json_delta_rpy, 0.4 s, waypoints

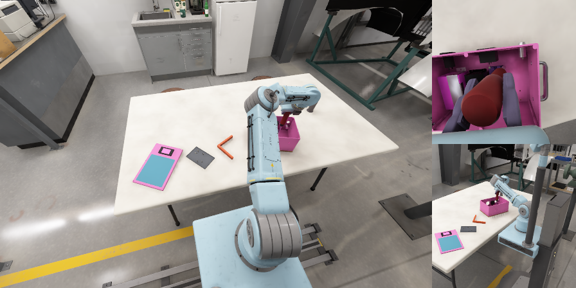R 611 -436 956, 42 -11 -90, -28 -96 -1, 34. Base. Camera 13 166 1567, 61 -16 -78, -25 -97 0

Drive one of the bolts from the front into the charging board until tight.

{"arm": {"position": {"x": 1.3, "y": 0.6, "z": 1.4}, "rotation": {"roll": 0.4, "pitch": -0.1, "yaw": -0.1}, "grip": 0.00}}
